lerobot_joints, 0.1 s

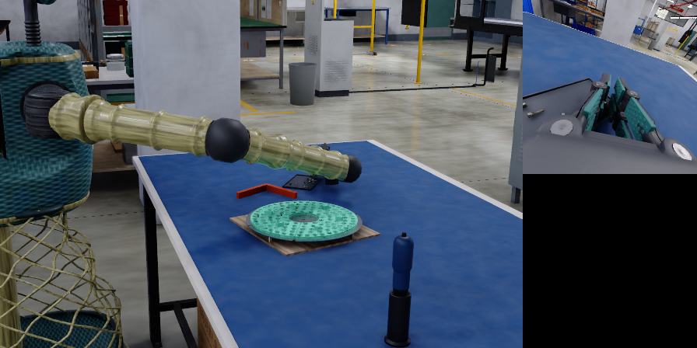R joints 87 44 73 69 -3 -61 76, 900 -174 36, 1 96 -27, 100 -1 0, 10. Torso joints 501. Base. Camera -30 -2162 646, 33 90 -27, 94 -35 0
{"j1.pos": 86.7, "j2.pos": 43.6, "j3.pos": 72.6, "j4.pos": 69.1, "j5.pos": -2.9, "j6.pos": -61.0, "j7.pos": 76.3, "grip.pos": 9, "t1.pos": 501.1, "forward.pos": 0.0, "left.pos": 0.0, "turn_left.pos": 0.0}

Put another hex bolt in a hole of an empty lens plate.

{"j1.pos": 86.4, "j2.pos": 43.4, "j3.pos": 72.6, "j4.pos": 69.0, "j5.pos": -2.9, "j6.pos": -61.0, "j7.pos": 76.0, "grip.pos": 9, "t1.pos": 501.1, "forward.pos": 0.0, "left.pos": 0.1, "turn_left.pos": 0.0}
